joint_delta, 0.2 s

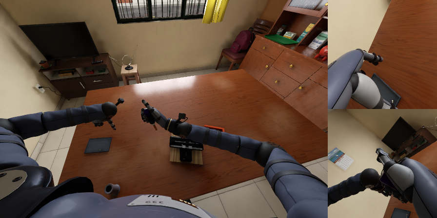R joints 50 24 -87 102 51 10 89, 396 177 287, -44 90 6, 90 43 8, 0, tips 65 96 78, 21 40 82, 5 37 77, -11 35 72, -28 42 73. L joints 54 67 -82 111 39 -98 123, 431 425 106, -11 4 -99, -25 -97 -1, 96, tips 15 12 123, 24 -106 124, 7 -106 125, -10 -40 66, -22 -39 60. Torso joints 750. Base. Head 9 50. Camera 133 11 696, 63 11 -77, 16 -99 0

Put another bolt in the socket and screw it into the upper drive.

R533473466479497515521500t499500502i500499494m500501495r500501495l500500498 L484539505520506514518500t500500500i500499499m500500500r500500500l500500500 B500500501 E500500
